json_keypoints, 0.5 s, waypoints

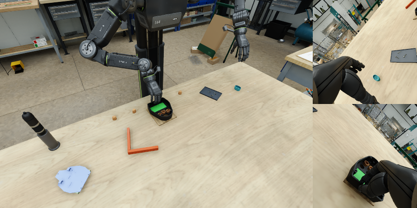R 398 -221 40, 0 0 -100, 100 4 0, 0, tips 13 33 104, 18 44 106, 3 44 105, -10 45 102, -23 40 92. L 432 291 184, 0 0 -100, -94 34 0, 81, tips 13 10 103, 18 -89 104, 3 -90 105, -11 -90 102, -24 -88 86. Base. Camera 942 -526 617, -63 34 -70, 49 87 -1
{"right": {"points": [397.8, -221.8, 159.6, 388.1, -221.7, 39.6, 408.1, -221.0, 39.6], "thumb": [12.6, 33.0, 104.3], "index": [18.1, 43.7, 105.8], "middle": [3.0, 44.4, 105.1], "ring": [-10.3, 44.6, 102.5], "little": [-23.3, 40.0, 92.0]}, "left": {"points": [432.0, 291.5, 304.4, 385.0, 308.4, 184.2, 479.7, 274.3, 184.5], "thumb": [12.6, 10.3, 103.3], "index": [17.7, -89.1, 104.2], "middle": [3.4, -89.5, 105.2], "ring": [-10.5, -90.1, 102.1], "little": [-23.7, -87.9, 85.7]}, "base": [0.0, 0.0, 0.000]}

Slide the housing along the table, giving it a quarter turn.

{"right": {"points": [397.9, -221.5, 159.1, 381.4, -221.7, 39.0, 414.7, -220.4, 39.1], "thumb": [12.4, 24.9, 104.5], "index": [18.1, 56.1, 106.9], "middle": [2.9, 52.8, 105.1], "ring": [-10.4, 52.8, 102.5], "little": [-23.2, 48.8, 92.0]}, "left": {"points": [432.0, 291.5, 304.4, 385.0, 308.3, 184.3, 479.6, 274.2, 184.6]}, "base": [0.0, 0.1, 0.000]}
